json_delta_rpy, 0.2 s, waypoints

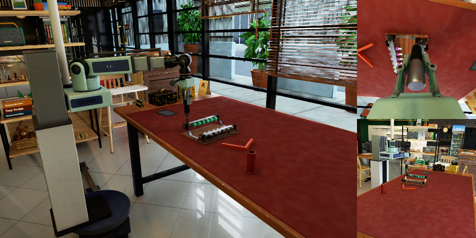R 500 -376 213, 1 0 -100, -20 98 0, 29. Base. Camera -264 -1641 593, 46 83 -31, 87 -50 -4

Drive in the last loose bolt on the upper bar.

{"arm": {"position": {"x": 0.0, "y": 0.0, "z": -2.2}, "rotation": {"roll": 0.1, "pitch": 0.2, "yaw": 0.0}, "grip": 0.01}, "base": {"forward": 0.0, "left": 0.2, "turn_left": 0.0}}
